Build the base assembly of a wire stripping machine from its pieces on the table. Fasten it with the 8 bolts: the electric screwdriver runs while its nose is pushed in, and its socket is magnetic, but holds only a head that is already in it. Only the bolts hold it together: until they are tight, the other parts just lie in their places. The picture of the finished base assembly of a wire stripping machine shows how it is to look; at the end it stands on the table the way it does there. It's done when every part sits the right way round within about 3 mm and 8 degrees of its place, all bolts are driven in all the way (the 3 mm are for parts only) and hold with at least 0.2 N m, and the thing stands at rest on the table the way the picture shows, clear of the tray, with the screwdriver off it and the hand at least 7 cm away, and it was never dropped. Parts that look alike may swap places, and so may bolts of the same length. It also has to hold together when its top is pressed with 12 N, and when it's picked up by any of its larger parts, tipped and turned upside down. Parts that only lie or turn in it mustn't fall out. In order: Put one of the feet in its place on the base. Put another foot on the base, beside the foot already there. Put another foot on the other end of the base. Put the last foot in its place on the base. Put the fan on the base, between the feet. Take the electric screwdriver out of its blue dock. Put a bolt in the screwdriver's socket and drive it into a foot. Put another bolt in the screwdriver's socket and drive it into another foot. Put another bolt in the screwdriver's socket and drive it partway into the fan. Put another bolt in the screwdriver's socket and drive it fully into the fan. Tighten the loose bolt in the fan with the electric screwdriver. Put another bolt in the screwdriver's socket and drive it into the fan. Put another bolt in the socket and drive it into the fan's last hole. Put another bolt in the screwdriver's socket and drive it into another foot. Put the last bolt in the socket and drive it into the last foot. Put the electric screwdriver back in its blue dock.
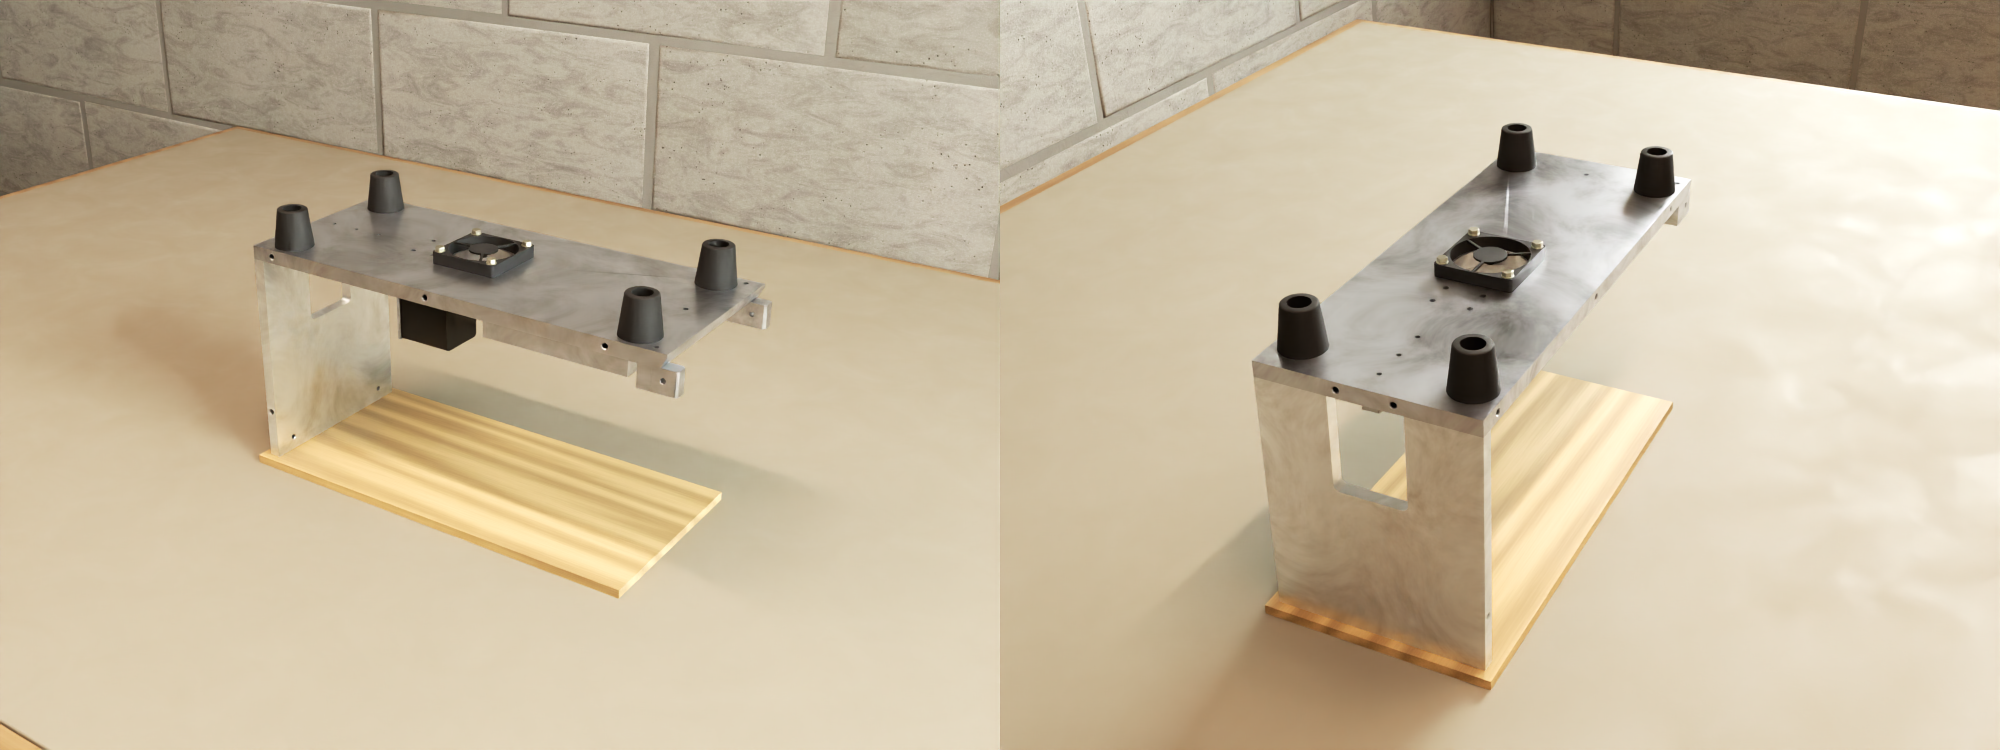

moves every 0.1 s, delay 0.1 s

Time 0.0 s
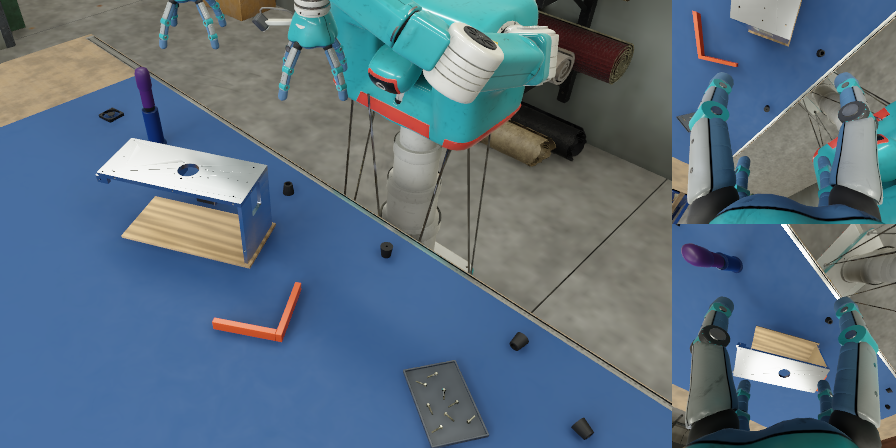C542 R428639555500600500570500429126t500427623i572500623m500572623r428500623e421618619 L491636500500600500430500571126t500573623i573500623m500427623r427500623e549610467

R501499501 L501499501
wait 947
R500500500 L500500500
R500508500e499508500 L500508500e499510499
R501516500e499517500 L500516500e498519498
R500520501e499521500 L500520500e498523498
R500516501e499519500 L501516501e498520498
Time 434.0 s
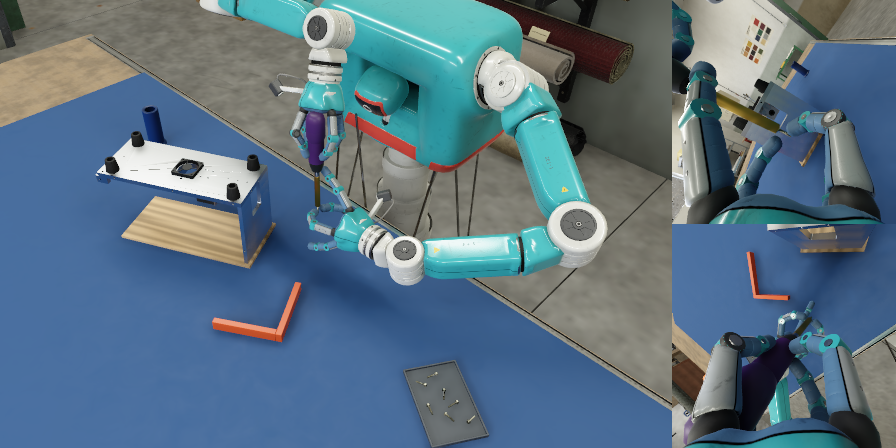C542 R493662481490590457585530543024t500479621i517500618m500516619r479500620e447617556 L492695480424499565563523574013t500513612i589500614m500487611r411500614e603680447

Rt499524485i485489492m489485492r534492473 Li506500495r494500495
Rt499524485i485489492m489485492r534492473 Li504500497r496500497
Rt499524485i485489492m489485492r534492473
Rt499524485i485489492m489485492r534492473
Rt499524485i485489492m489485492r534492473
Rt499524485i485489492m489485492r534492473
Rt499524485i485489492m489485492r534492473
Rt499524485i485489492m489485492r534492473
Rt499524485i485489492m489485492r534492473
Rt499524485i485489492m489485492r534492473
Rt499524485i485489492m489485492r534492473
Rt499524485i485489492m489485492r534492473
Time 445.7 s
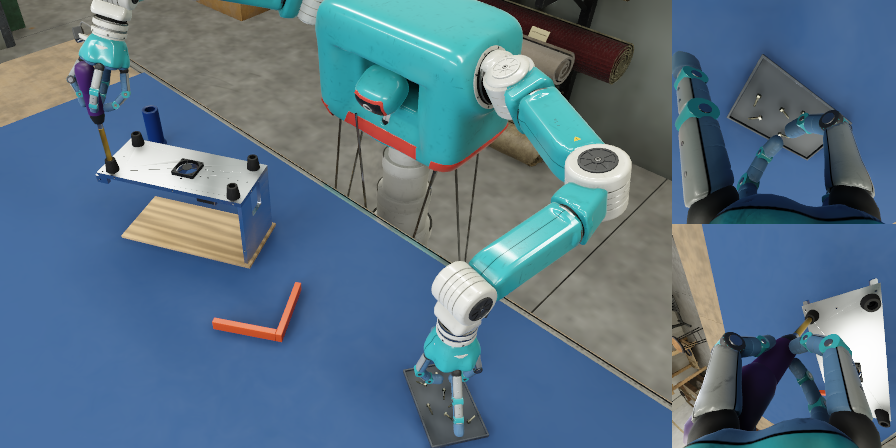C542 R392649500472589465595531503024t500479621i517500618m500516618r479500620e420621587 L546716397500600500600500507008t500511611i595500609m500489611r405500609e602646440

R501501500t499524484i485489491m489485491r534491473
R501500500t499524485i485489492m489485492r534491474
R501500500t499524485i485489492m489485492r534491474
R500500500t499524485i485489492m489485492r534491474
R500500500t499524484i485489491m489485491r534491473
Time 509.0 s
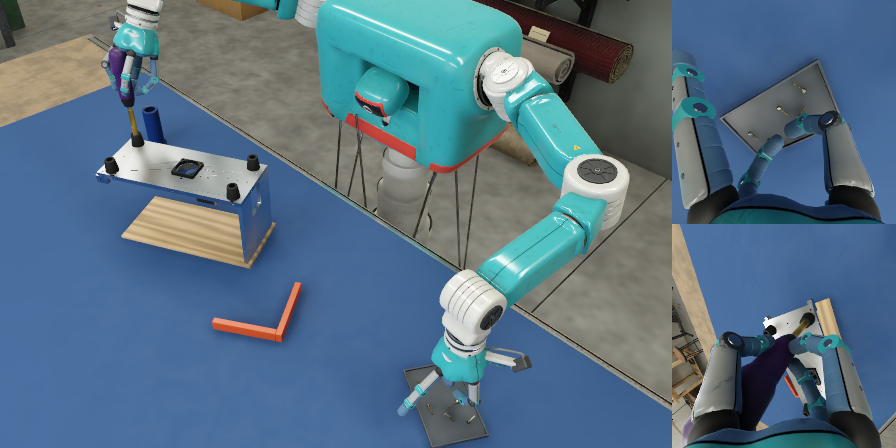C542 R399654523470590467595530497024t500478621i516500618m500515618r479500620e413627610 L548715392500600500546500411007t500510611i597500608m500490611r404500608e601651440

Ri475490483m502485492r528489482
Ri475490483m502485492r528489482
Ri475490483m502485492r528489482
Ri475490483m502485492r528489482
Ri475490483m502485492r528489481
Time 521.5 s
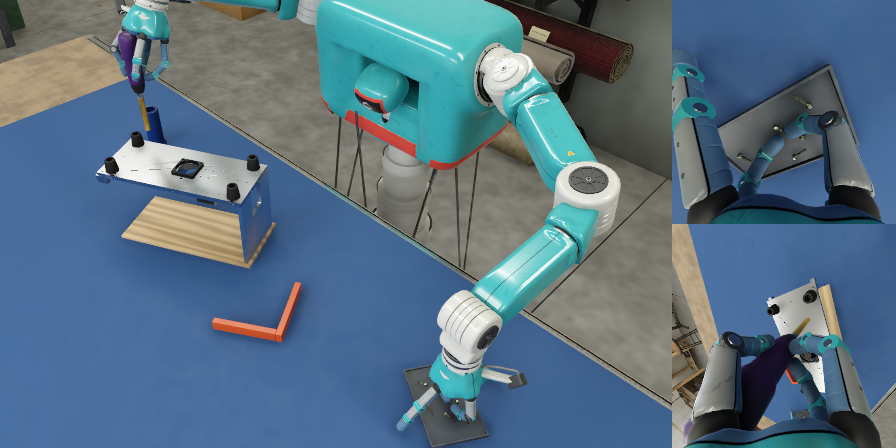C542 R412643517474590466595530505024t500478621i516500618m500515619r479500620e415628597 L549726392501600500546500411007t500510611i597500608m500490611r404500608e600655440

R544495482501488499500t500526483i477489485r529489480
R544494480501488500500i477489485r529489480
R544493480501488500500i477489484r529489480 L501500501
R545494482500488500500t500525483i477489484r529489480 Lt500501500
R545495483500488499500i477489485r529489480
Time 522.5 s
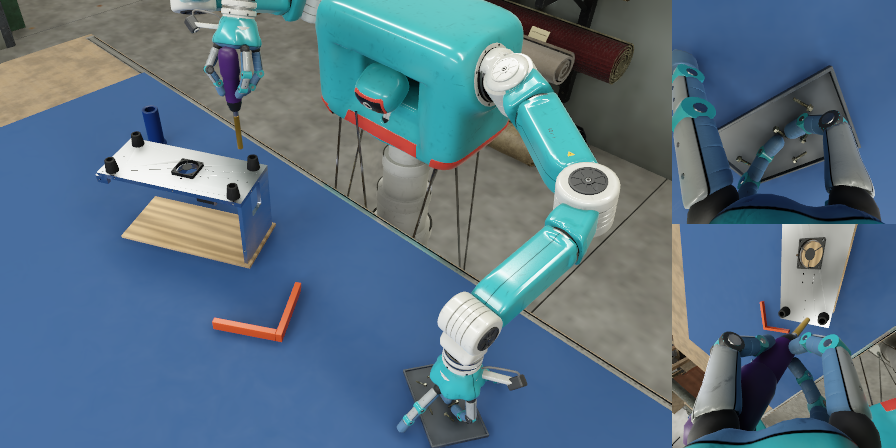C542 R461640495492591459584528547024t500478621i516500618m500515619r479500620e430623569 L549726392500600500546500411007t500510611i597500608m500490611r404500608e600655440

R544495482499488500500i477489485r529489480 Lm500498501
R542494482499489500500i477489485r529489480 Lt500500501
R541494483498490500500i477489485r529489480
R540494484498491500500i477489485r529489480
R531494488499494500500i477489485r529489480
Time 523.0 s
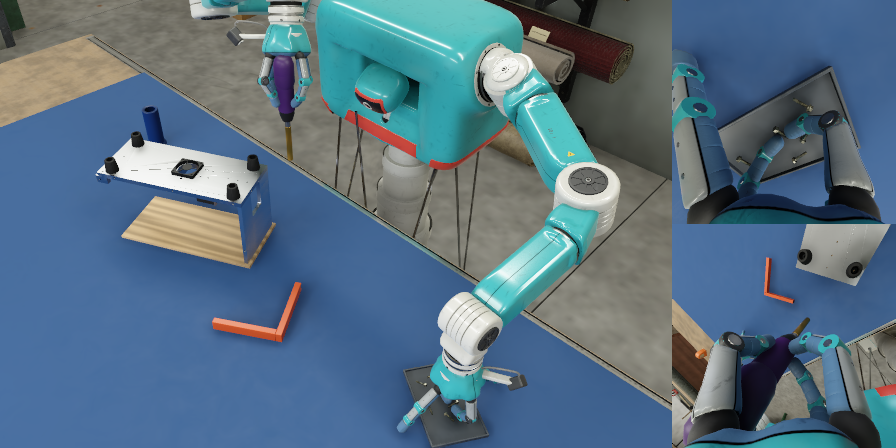C542 R484638484501590457572529563024t500478621i516500618m500515619r479500620e443620557 L549726392500600500546500411007t500510611i597500608m500490611r404500608e600655440

R521495493500497500500i477489485r529489480 Lt500501501
R511496497i477489485r529489480 Lm500499502
Ri477489485r529489480
R501497500499500500500i477489485r529489480 Lt500502502
Ri477489485r529489480
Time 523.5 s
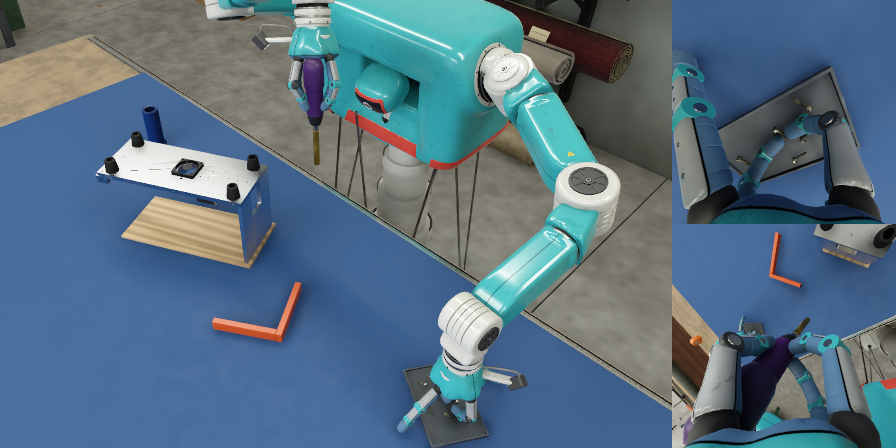C542 R492637481503590457569529566024t500478621i516500618m500515619r479500620e448619554 L549726392500600500546500411007t500510611i597500608m500490611r404500608e600655440

Ri477489485r529489480
Ri477489485r529489480
Ri477489485r529489480 Lm500498501
Ri477489485r529489480 Lt500500501m500499501
Ri477489485r529489480 Lt500495500m500504500
Ri477489485r529489480 Lm500505500
Ri477489485r529489480 Lt500495500m500505500
Ri477489485r529489480 Lt500499500m500501500
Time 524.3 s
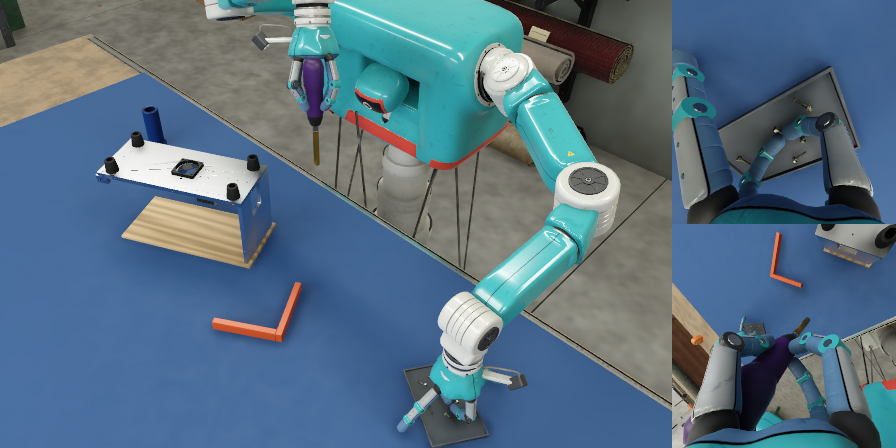C542 R492637481503590457569530566024t500478621i516500618m500515619r479500620e448619554 L549726392500600500546500411000t500506611i597500608m500494611r404500608e600655440

Ri477489485r529489480 Lt500498498i498500501m500503497r501500501
Ri477489485r529489480 Li497500503m500505496r502500502
Ri477489485r529489480 Lt500497498i495500504r503500503
Ri477489485r529489480 Li495500504r504500504
Ri477489485r529489480 Li495500504r505500504
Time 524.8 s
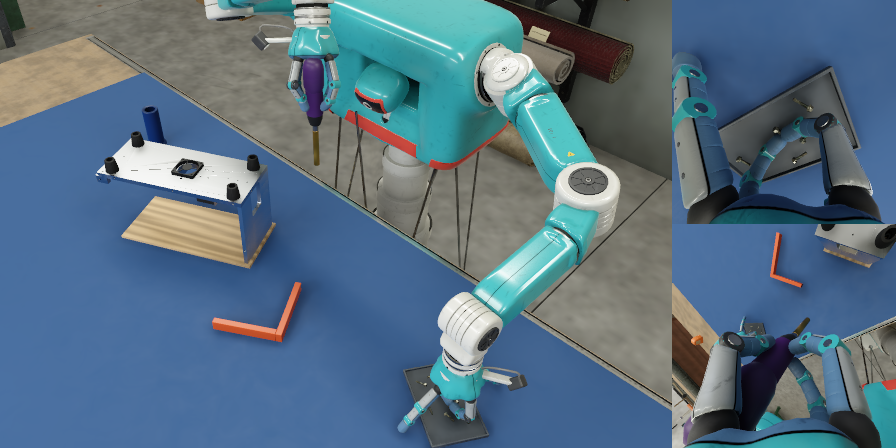C542 R492637481503590457569530566024t500478621i516500618m500515619r479500620e448619554 L549726392500600500546500411000t500505610i593500611m500494610r406500610e600656440

Ri477489485r529489480 Li495500504r505500504
Ri477489485r529489480 Li496500503r503500502
Ri477489485r529489480 Li498500501r503500502
Ri477489485r529489480
Ri477489485r529489480 Li498500501r504500502
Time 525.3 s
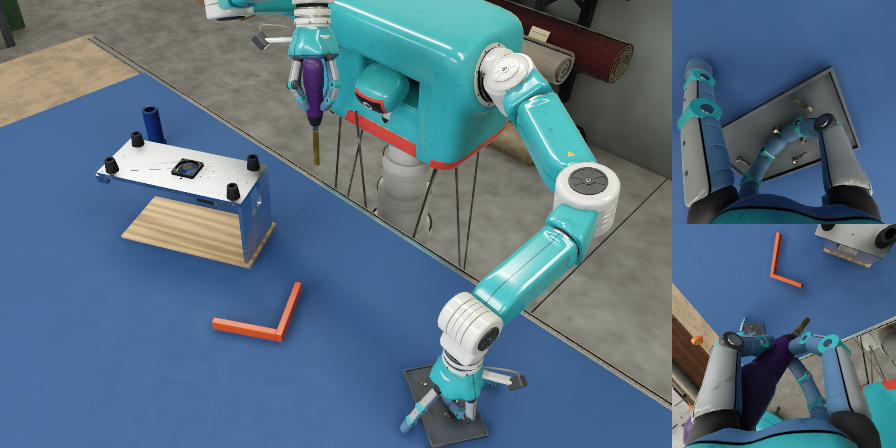C542 R492637481503590457569530566024t500478621i516500618m500515619r479500620e448619554 L549726392500600500546500411000t500505610i589500614m500494610r410500614e600655440

Ri477489485r529489480 L501496501i497500502r504500503
Ri477489485r529489480 L501492501r504500503
Ri477489485r529489480 L501486500t500496497i496500502m500506496r504500503
Ri477489485r529489480 L501480500i496500503m500507495r504500502
Ri477489485r529490480 L501480501i495500503m500508495r503500502
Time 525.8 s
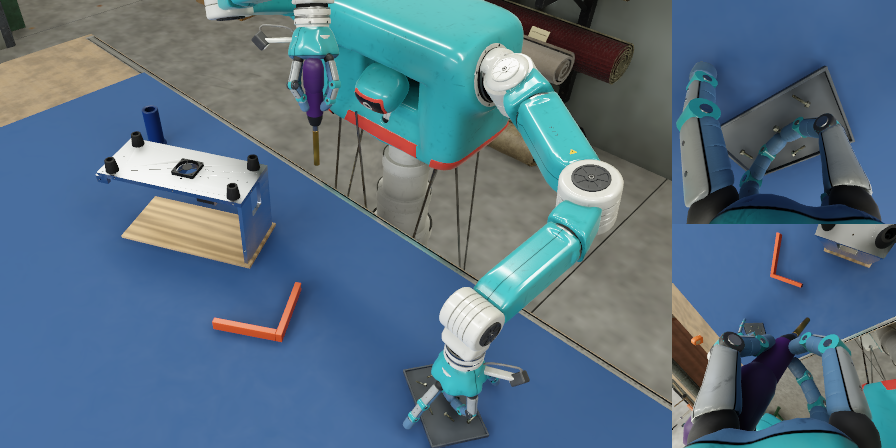C542 R492637481503590457569530566024t500478621i516500618m500515619r479500620e448619554 L549721392501600500546500411000t500505610i584500617m500494611r415500617e601653440

Ri477489485r529490480 L500484501t500495496i495500503m500509494r504500502
Ri477489485r529490480 L500490501m500509493r505500503
Ri477489485r529490480 Li496500502
Ri477489485r529490480 Li496500502r504500502
Ri477489485r529490480 Li496500502
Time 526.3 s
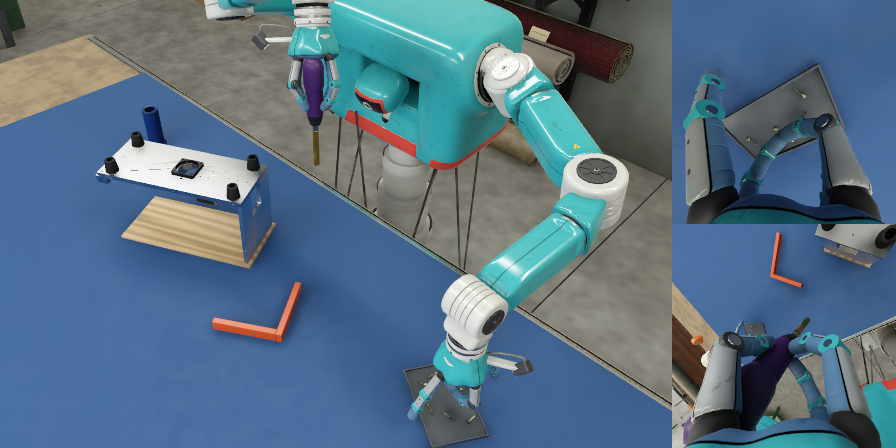C542 R492637481503590457569530566024t500478621i516500618m500515619r479500620e448619554 L549717392501600500546500411000t500505610i578500621m500494611r421500620e601651440

Ri477489485r529490480 Lr503500501
Ri477489485r529490480 Lm500508494
Ri477489485r529490480 L501498500t500497498i502500499m500505497r499500499
Ri477489485r529490480 Li505500497r495500498
Ri477489485r529490480 L500497501i507500496r493500497
Ri477489485r529490480 L499494503500499501500i506500497r494500497
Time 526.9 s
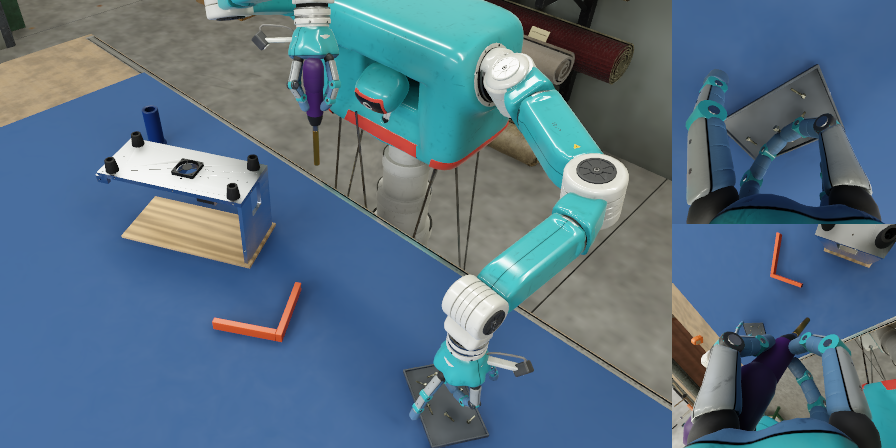C542 R492637481503590457569530566024t500478621i516500618m500515619r479500620e448619554 L549717392501600500546500411000t500505610i579500620m500495611r420500620e601651440

Ri477489485r529490480 L498491506501497502500i505500498r496500498
Ri477489485r529490480 L496488510503495503500
Ri477489485r529490480 L494485513505493504500i501500499r498500499
Ri477489485r529490480 L491483517507490506500i503500498r498500499
Ri478489485r529490480 L489483521509487508500i503500498r498500498
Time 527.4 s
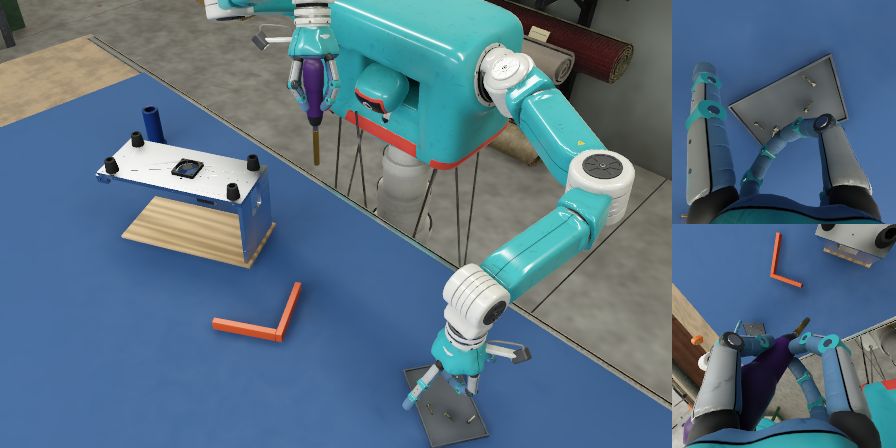C542 R492637481503590457569530566024t500478621i516500618m500515619r479500620e448619554 L546712397495600506554508416000t500505610i585500617m500495610r415500617e604649441

Ri478489485r529490480 L488485524511485509500i501500499r497500498
Ri478489485r529490480 L487487525513484509500i501500499r497500498
Ri478489485r529490480 L487488525514484509500
Ri478489485r529490480 L487489525514484508500i499500500
Ri478489485r529490480 L487490526514485508500i498500501
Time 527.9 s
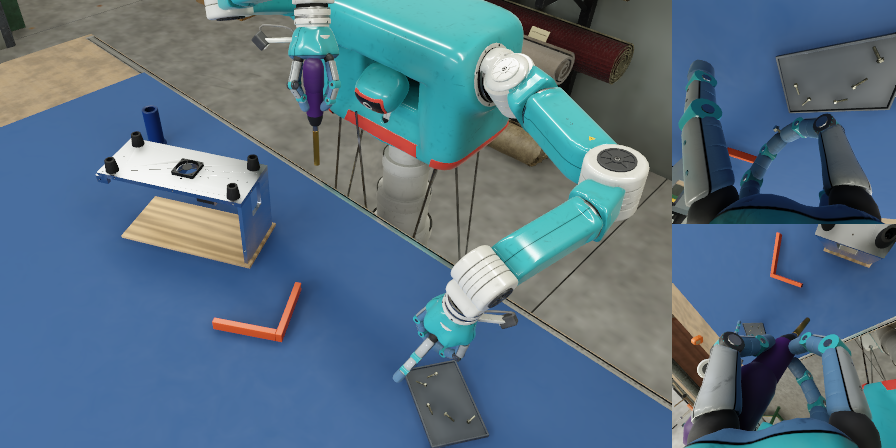C542 R492637481503590457569530566024t500478621i516500618m500515619r479500620e448619554 L539705410475594524572535440000t500504610i588500615m500495610r411500615e610648442

Ri478489485r529490480 L486491527515485507500
Ri478489485r529490480 L486492527516486507500
Ri478489485r529490480 L486493526517486506500
Ri478489485r529490480 L487494526517487505500
Ri478489485r529490480 L486495526518487505500
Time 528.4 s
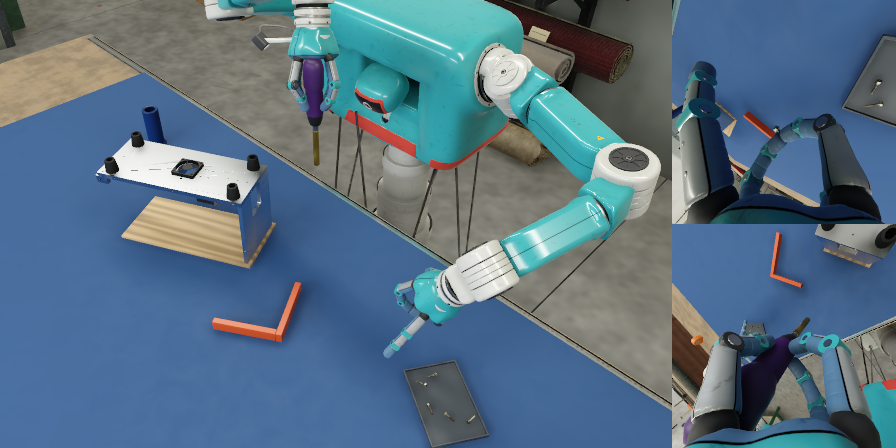C542 R492637481503590457569530566024t500478621i516500618m500515619r479500620e448619554 L530701425455580540579556476000t500504610i586500616m500495610r410500614e615649444

Ri478489485r529490480 L486495526519488505500
Ri478489485r529490480 L486495527519489504500
Ri478489485r529490480 L486495528519489504500
Ri478489485r529490480 L485495527519490504500
Ri478489485r529490480 L485495526520491503500
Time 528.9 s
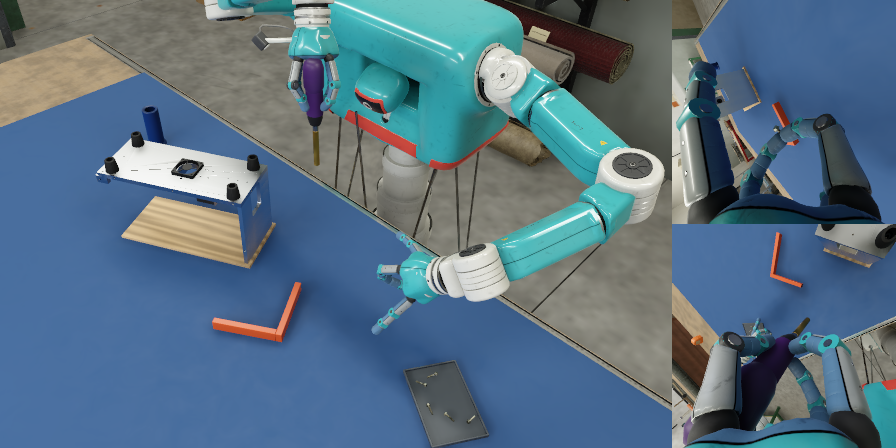C542 R492637481503590457569530566024t500478621i516500618m500515619r479500620e448619554 L522699440439559554576563516000t500504610i586500616m500495610r410500614e617653445

Ri478489485r529490480 L485495526521492502500
Ri478489485r529490480 L485495526521492502500
Ri478489485r529490480 L484495526521493502500
Ri478489485m499484490r529490480 L484496526522494502500
Ri478489485m499484490r529490480 L483497526522495502500
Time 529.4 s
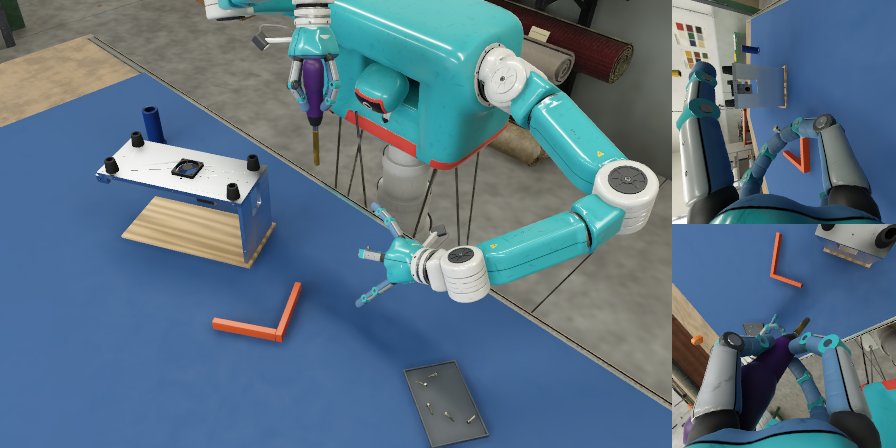C542 R492637481503590457569530566024t500478621i516500618m500515619r479500620e448619554 L513696455429533562569552551000t500504610i586500616m500495610r410500614e616661446

Ri478489485m499484490r529490480 L483498526521496502500
Ri478489485m499484490r529490480 L482497526520497502500
Ri478489485m499484490r529490480 L481497526518498501500
Ri478489485m499484490r529490480 L480497526515499501500
Ri478489485m499484490r529490480 L479497525511499501500
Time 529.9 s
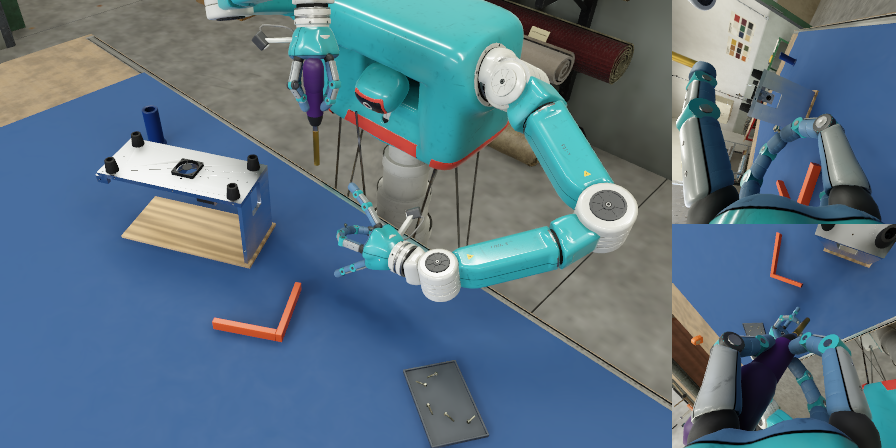C542 R492637481503590457569530566024t500478621i516500618m500515619r479500620e448619554 L502695469425507566564529571000t500504610i586500616m500495610r410500614e611674447

Ri478489485m499484490r529490480 L480497523508499500500
Ri478489485m499484490r529490480 L482498519
Ri478489485m499484490r529490480 L486498515501500500500
Ri478489486m499484491r529490480 L491498510
Ri478489486m499484491r529490480 L495499505
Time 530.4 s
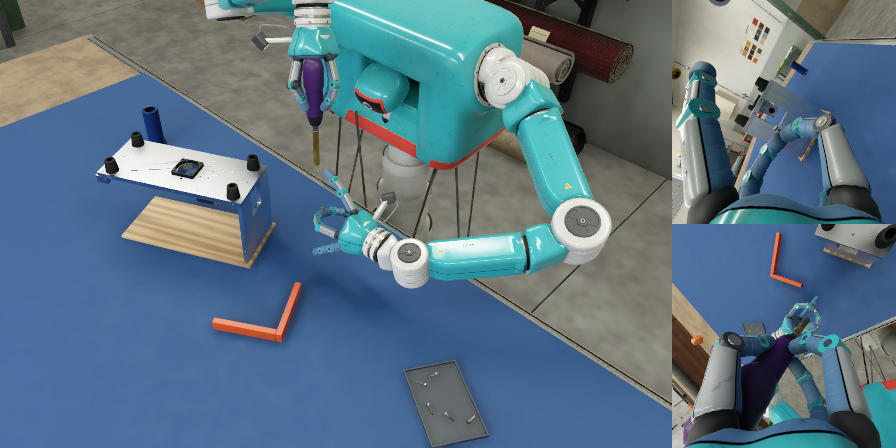C542 R492637481503590457569530566024t500478621i516500618m500515619r479500620e448619554 L493695479424500565564522574000t500504610i586500616m500495610r410500614e604679447

Ri478489486m499484491r529490480
Ri478489485m499484490r530490480 L499498501
Ri478489485m499484490r530490480
Ri478489486m499484491r530490480
Ri478489486m499484491r530490480 Lt500497499
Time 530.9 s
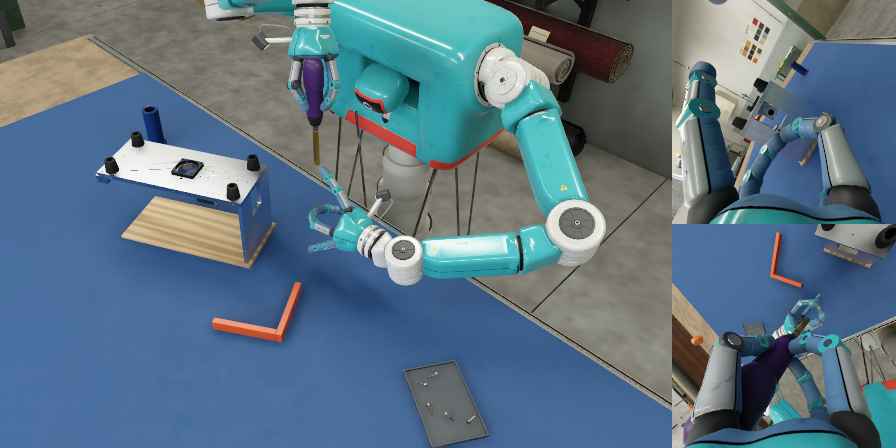C542 R492637481503590457569530566024t500478621i516500618m500515619r479500620e448619554 L491695480424500565564522574000t500504611i586500616m500495611r410500614e603679447

Ri478489486m499484491r530490480
Ri478489486m499484491r530490480
Ri478489486m499484491r530490480 Lm500506496
Ri478489486m499484491r530490480
Ri478489486m499484491r530490480
Ri478489486m499484491r530490480 Lt500497498
Ri478489486m499484491r530490480
Ri478489486m499484491r530490480
Ri478489486m499484491r530490480
Ri478489486m499484491r530490480
Ri478489486m499484490r530490480
Ri478489486m499484490r530490480
Ri478489486m499484491r530490480
Ri478489486m499484491r530490480
Ri478489486m499484490r530490480
Ri478489486m499484490r530490480
Ri478489486m499484490r530490480
Ri478489486m499484491r530490480
Ri478489486m499484491r530490480
Ri478489486m499484490r530490480
Ri478489486m499484490r530490480
Ri478489486m499484490r530490480
Ri478489486m499484490r530490480
Ri478489486m499484490r530490480
R501498501i478489486m499484490r530490480
R501501502500499500500i478489486m499484490r530490480
R501505502500498500500i478489486m499484490r530490480
R500510502500497500500i478489486m499484490r530490480
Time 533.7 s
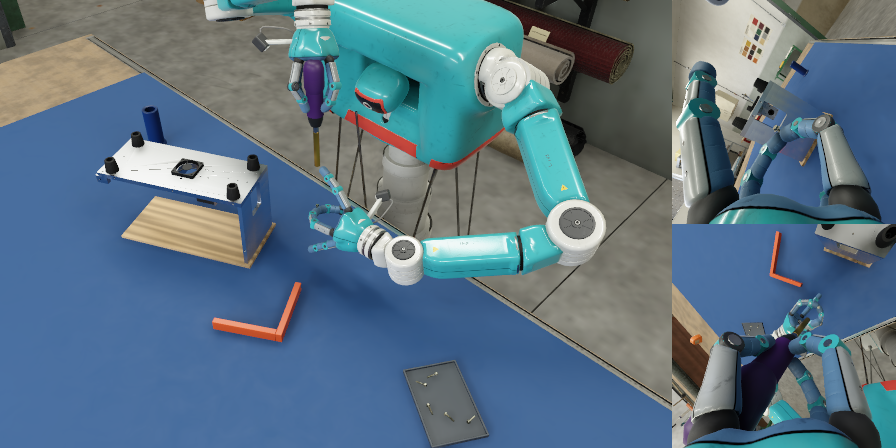C542 R492639481503590457568530567024t500478621i516500618m500515619r479500620e447620554 L491695480424500565564522574000t500504611i586500616m500495611r410500614e603679447

R500516502500496501500i478489486m499484490r530490480
R500521501500495500500i478489486m499484490r530490480
R499523500500494500500i478489486m499484490r530490480
R499522501500494500500i478489486m499484490r530490480
R500518502500495500500i478489486m499484490r530490480
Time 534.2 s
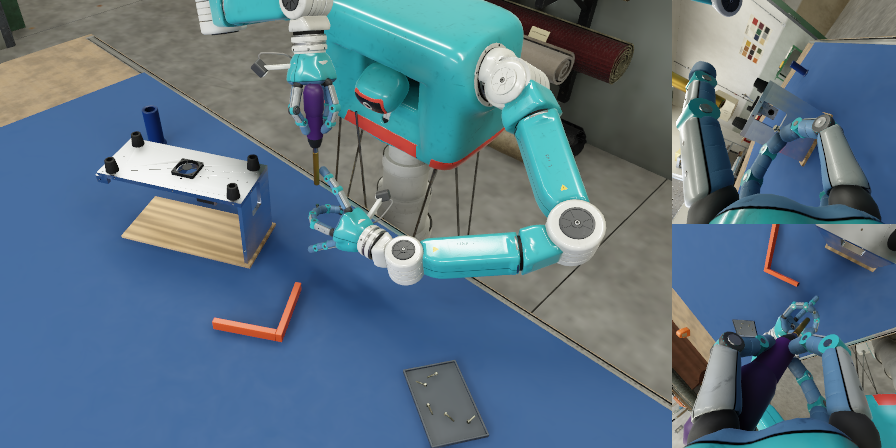C542 R492652481507590458561530574024t500478621i516500618m500515619r479500620e443628555 L491695480424500565564522574000t500504611i586500616m500495611r410500614e603679447

R501512502500497500500i478489486m499484490r530490480
R501507501500498500500i478489486m499484490r530490480
R501503501i478489486m499484490r530490480
Ri478489486m499484490r530490480
Ri478489486m499484490r530490480 Lm500506495
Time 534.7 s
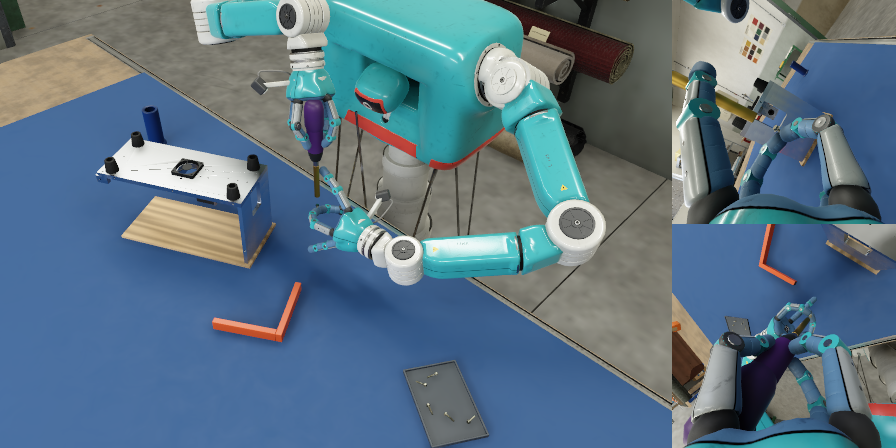C542 R492656482509590458558529576024t500478621i516500618m500515619r479500620e442631555 L491695480424500565564522574000t500504611i586500616m500495611r410500614e603679447

Ri478489486m499484490r530490480
Ri478489486m499484490r530490480
Ri478489486m499484490r530490480
Ri478489486m499484490r530490480
Ri478489486m499484490r530490480
Ri478489486m498484490r530490480
Ri478489486m498484490r530490480
Ri478489486m498484490r530490480
Ri478489486m498484490r530490480
Ri478489486m498484490r530490480
Ri478489486m498484490r530490480
Ri478489486m498484490r530490480
Ri478489486m498484490r530490479
Ri478489486m498484490r530490479
Ri478489486m498484490r530490480
Ri478489486m498484490r530490480
Ri478489486m498484490r530490480
Ri478489486m498484490r530490479
Ri478489486m498484490r530490479
Ri478489486m498484490r530490479
Ri478489486m498484490r530490480
Ri478489486m498484490r530490480
Ri478489486m498484490r530490479
Ri478489486m498484490r530490479
Ri478489486m498484490r530490479
Ri478489486m498484490r530490479
Ri478489486m498484490r530490479
Ri478489486m498484490r530490479
Ri478489486m498484490r530490479
Ri478489486m498484490r530490479
Ri479489486m498484490r530490479
Ri479489486m498484490r530490479
Ri479489486m498484489r530490479
Rt500525484i479489487m498484490r530490480
Ri479489486m498484490r530490479
Rt500526483i479489486m498484490r530490479
Ri479489486m498484490r530490479
Ri479489486m498484490r530490479
Ri479489486m498484490r530490479
Ri479489486m498484490r530490479
Ri479489486m498484490r530490479
Ri479489486m498484490r530490479
Ri479489486m498484490r530490479
R501499501i479489486m498484490r530490479
R500502501i479489486m498484490r530490479
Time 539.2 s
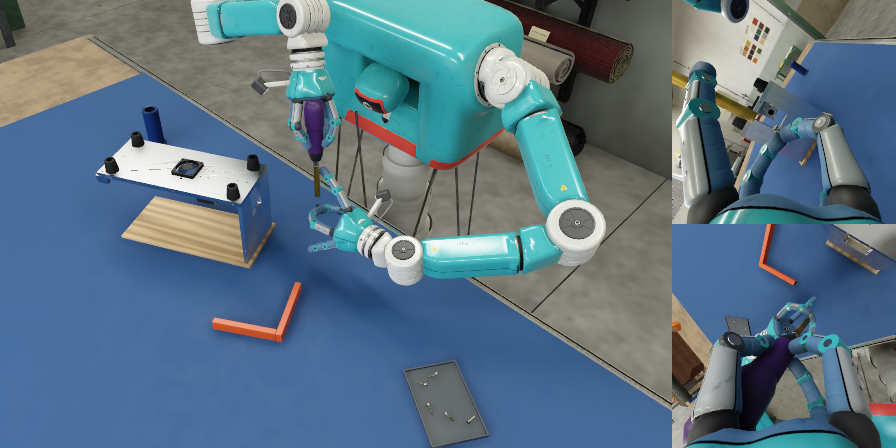C542 R492657482509590458558529576024t500478621i516500618m500515618r479500620e442631555 L491695480424500565564522574000t500504611i586500616m500495611r410500614e603679447

R500505502i479489486m498484490r530490479
R499507502i479489486m498484490r530490479
R500506501i479489486m498484490r530490479
R500503500i479489486m498484490r530490479
R501501501i479489486m498484490r530490479
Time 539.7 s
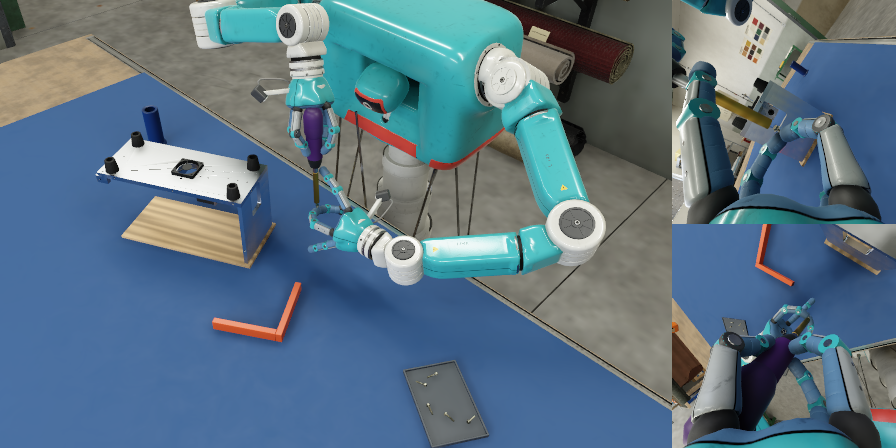C542 R491661482509590458558529576024t500478621i516500618m500515618r479500620e440634555 L491695480424500565564522574000t500504611i586500616m500495611r410500614e603679447

R501500501i479489486m498484490r530490479
R501499501i479489486m498484490r530490479
Ri479489486m498484490r530490479
R501498502i479489486m498484490r530490479
Ri479489486m498484490r530490479
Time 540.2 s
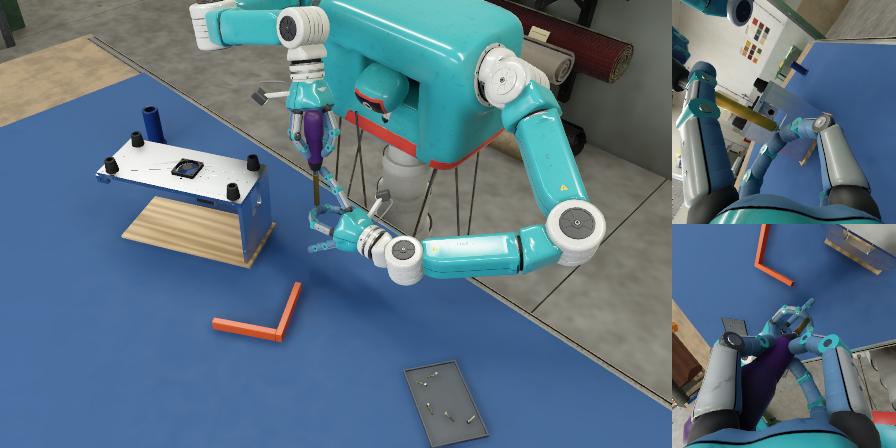C542 R492662482509590458558529576024t500478621i516500618m500515618r479500620e440634555 L491695480424500565564522574000t500504611i586500616m500495611r410500614e603679447

R501498501i479489486m498484490r530490479
Ri479489486m498484490r530490479
R501498501i479489486m498484490r530490479
R501498501i479489486m498484490r530490479
Ri479489486m498484490r530490479
Ri479489486m498484490r530490479
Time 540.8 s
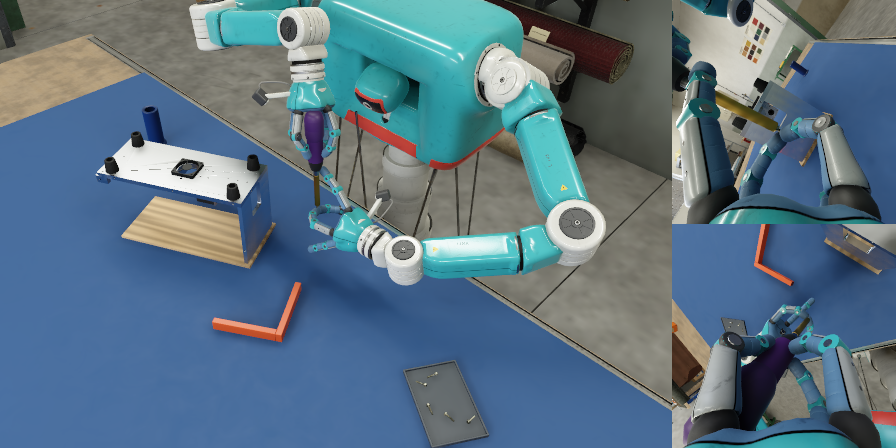C542 R492662482509590458558529576024t500478621i516500618m500515618r479500620e440635555 L491695480424500565564522574000t500504611i586500616m500495611r410500614e603679447

R500498500i479489486m498484490r530490479
Ri479489486m498484490r530490479
Ri479489486m498484490r530490479
Ri479489486m498484490r530490479
Ri479489486m498484490r530490479
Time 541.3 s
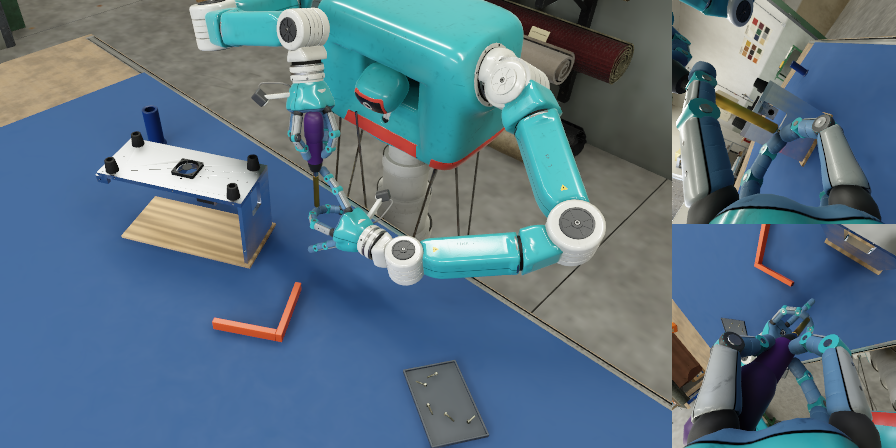C542 R492662481509590458558530576024t500478621i516500618m500515618r479500620e440635555 L491695480424500565564522574000t500504611i586500616m500495611r410500614e603679447

Ri479489486m498484490r530490479
Ri479489486m498484490r530490479
Ri479489486m498484490r530490479
Ri479489486m498484490r530490479
Ri479489486m498484490r530490479
Ri479489486m498484490r530490479
Ri479489486m498484490r530490479
Ri479489486m498484490r530490479
Ri479489487m498484490r530490479
Ri479489487m498484490r530490479
Ri479489487m498484490r530490479
Ri479489487m498484490r530490479
Ri479489487m498484490r530490479
Ri479489487m498484490r530490479 Lm500507495
Ri479489487m498484490r531490479
Ri479489487m498484490r531490479
Ri479489487m497484490r531490479
Ri479489487m497484490r531490479
Ri479489487m497484490r531490479
Ri479489487m497484490r531490479
Ri479489487m497484490r531490479
Ri479489487m497484490r531490479
Ri479489487m497484490r531490479
Ri479489487m497484490r531490479
Ri479489487m497484490r531490479
Ri479489487m497484490r531490479
Ri479489487m497484490r531490479
Ri479489487m497484490r531490479
Ri479489487m497484490r531490479
Ri479489487m497484490r531490479
Ri479489487m497484490r531490479
Ri479489487m497484490r531490479
Ri479489487m497484490r531490479
Ri479489487m497484490r531490479
Ri479489487m497484490r531490479
Ri479489487m497484490r531490479
Ri479489487m497484490r531490479
Ri479489487m497484490r531490479
Ri479489487m497484490r531490479
Ri479489487m497484490r531490479
Ri479489487m497484490r531490479
Ri479489487m497484490r531490479
Ri479489487m497484490r531490479
Ri479489487m497484490r531490479
Ri479489487m497484490r531490478
Ri479489487m497484490r531490478
Ri479489487m497484490r531490478
Ri479489487m497484490r531490479
Ri479489487m497484490r531490479
Ri479489487m497484490r531490478
Ri479489487m497484490r531490478
Ri479489487m497484490r531490478
Ri479489487m497484490r531490478
Ri479489487m497484490r531490478 Lm500507494
Ri479489487m497484490r531490478
Ri479489487m497484490r531490478
Ri479489487m497484490r531490478
Ri479489487m497484490r531490478
Ri479489487m497484490r531490478
Ri479489487m497484490r531490478
Ri479489487m497484490r531490478 Lt500499499m500504497
Ri479489487m497484490r531490478 Lt500499500m500501500
Ri479489487m497484490r531490478 Lt500502500m500498500
Ri479489487m497484490r531490478 Lt500503500m500497500
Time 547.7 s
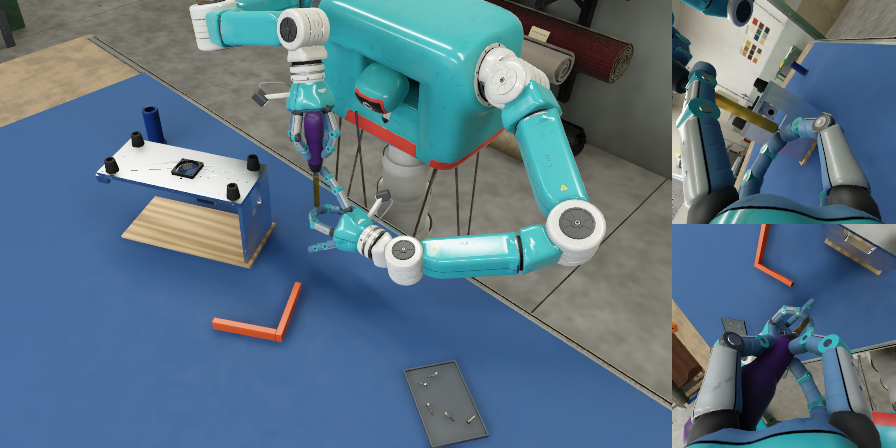C542 R492662481509590458558530576024t500478621i516500618m500515618r479500620e440635555 L491695480424500565564522574000t500504611i586500616m500495611r410500614e603679447

Ri479489487m497484490r531490478 Lt500505500m500495500
Ri479489487m497484490r531490478 Lt500508500i503500498m500493500r498500499
Ri479489487m497484490r531490478 Li506500496m500494500r496500497
Ri479489487m497484490r531490478 Lt500504500i508500494
R500497501i479489487m497484490r531490478 Lt500501500i507500495
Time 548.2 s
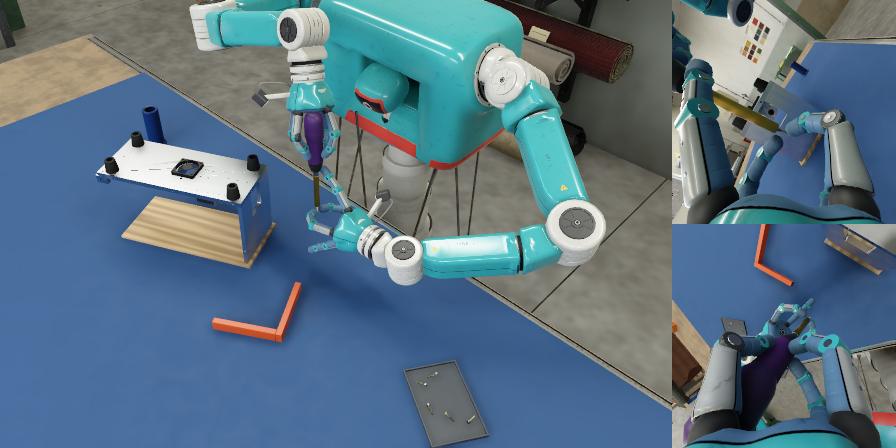C542 R492662482509590458558529576024t500478621i516500618m500515618r479500620e440635555 L491695480424500565564522574012t500513611i591500613m500488611r408500612e603679447

Ri479489487m497484490r531490478 Li505500496r497500497
Ri479489487m497484490r531490478 Lr497500497
Ri479489487m497484490r531490478 Lr497500497
Ri479489487m497484490r531490478 Li501500499
Ri479489487m497484490r531490478
Ri479489487m497484490r531490478 Li502500498
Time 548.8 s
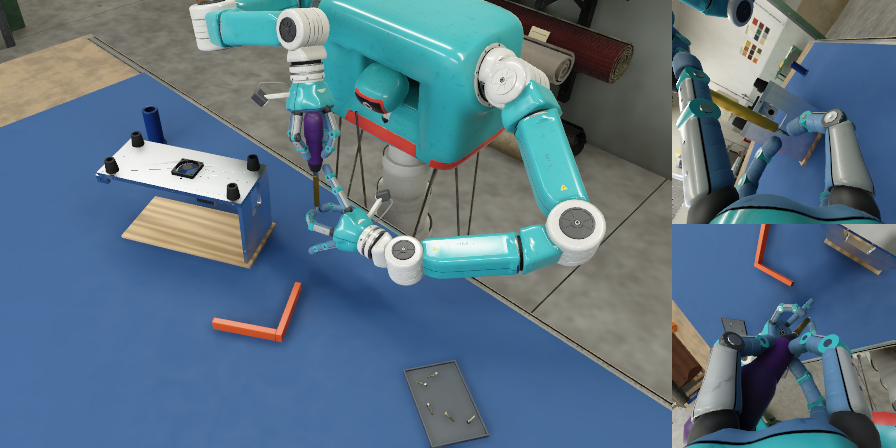C542 R491662482509590458558529576024t500478621i516500618m500515618r479500620e440635555 L491695480424500565564522574013t500513611i595500610m500487611r408500612e603679447

Ri479489487m497484490r531490478
Ri479489487m497484490r531490478
Ri479489487m497484490r531490478
Ri479489487m497484490r531490478
Ri480489487m497484490r531490478
Ri480489487m497484490r531490478
Ri480489487m497484490r531490478
Ri480489487m497484490r531490478
Ri480489487m497484490r531490478
Ri480489487m497484490r531490478
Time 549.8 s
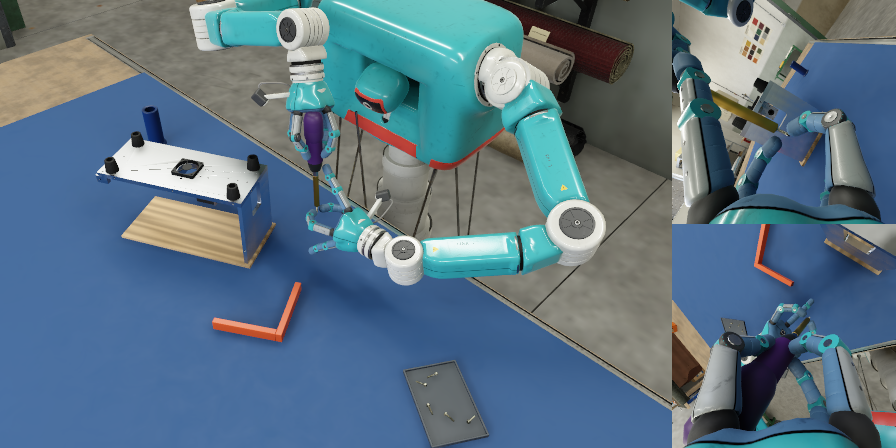C542 R491662482509590458558529576024t500478621i516500618m500515618r479500620e440635555 L491695480424500565564522574013t500513611i595500610m500487611r408500612e603679447

Ri480489487m497484490r531490478
Ri480489487m497484490r531490478
Ri480489487m497484490r531490478
Ri480489487m497484490r531490478
Ri480489487m497484490r531490478
Ri480489487m497484490r531490478
Ri480489487m497484490r531490478
Ri480489487m497484490r531490478
Ri480489487m497484490r531490478
Ri480489487m497484490r531490478
Ri480489487m497484490r531490478
Ri480489487m497484490r531490478
Ri480489487m497484490r531490478
Ri480489487m497484490r531490478
Ri480489487m497484490r531490478
Ri480489487m497484490r531490478
Ri480489487m497484490r531490478
Ri480489487m496484490r531490478
